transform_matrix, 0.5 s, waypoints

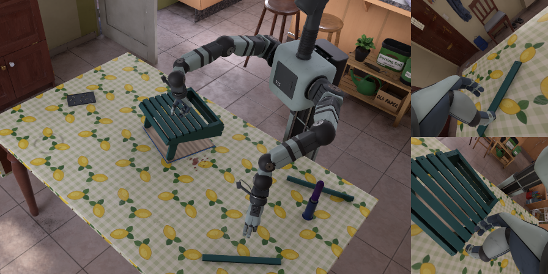R 610 -117 278, 43 -2 -90, -90 3 -43, 29, tips 13 19 104, 20 60 105, 6 61 105, -8 34 55. L 592 451 144, -3 -3 -100, -70 -72 4, 44, tips 13 -11 104, 20 -68 105, 5 -68 105, -8 -34 55. Base. Camera 1253 1102 1449, -40 -61 -69, -87 49 7
right matrix: -0.033 -0.904 0.426 0.610 -0.999 0.027 -0.019 -0.117 0.006 -0.427 -0.904 0.278; gripper: 0.029; thumb: 0.013 0.019 0.104; index: 0.020 0.060 0.105; middle: 0.006 0.061 0.105; ring: -0.008 0.034 0.055
left matrix: 0.716 -0.698 -0.031 0.592 -0.698 -0.715 -0.027 0.451 -0.003 0.041 -0.999 0.144; gripper: 0.044; thumb: 0.013 -0.011 0.104; index: 0.020 -0.068 0.105; middle: 0.005 -0.068 0.105; ring: -0.008 -0.034 0.055
base: 0.000 0.000 0.000

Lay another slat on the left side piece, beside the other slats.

right matrix: -0.033 -0.905 0.425 0.610 -0.999 0.027 -0.020 -0.117 0.006 -0.425 -0.905 0.278; index: 0.020 0.061 0.105; ring: -0.008 0.033 0.055
left matrix: 0.859 -0.512 0.000 0.610 -0.512 -0.859 -0.006 0.502 0.003 0.005 -1.000 0.044; middle: 0.005 -0.067 0.105
